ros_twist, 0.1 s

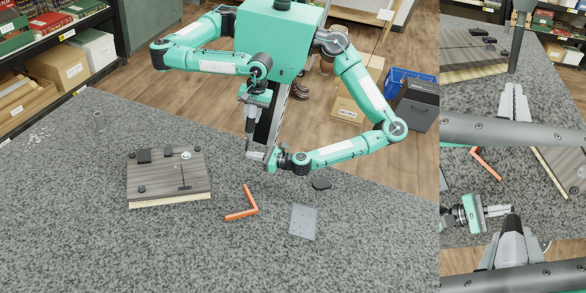R 489 59 1055, 0 0 -100, 8 -100 0, 32. L 484 75 862, 0 -98 -22, -100 0 0, 2. Base. Camera 1359 272 1751, -67 -25 -69, -40 91 6

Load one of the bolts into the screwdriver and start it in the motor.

right_twist: {linear: {x: 0.000, y: 0.000, z: 0.000}, angular: {x: 0.00, y: 0.00, z: 0.00}}
right_gripper: {position: 0.022}
left_twist: {linear: {x: 0.001, y: -0.018, z: 0.002}, angular: {x: 0.00, y: 0.00, z: 0.00}}
left_gripper: {position: 0.000}
cmd_vel: {linear: {x: 0.000, y: 0.000}, angular: {z: 0.00}}
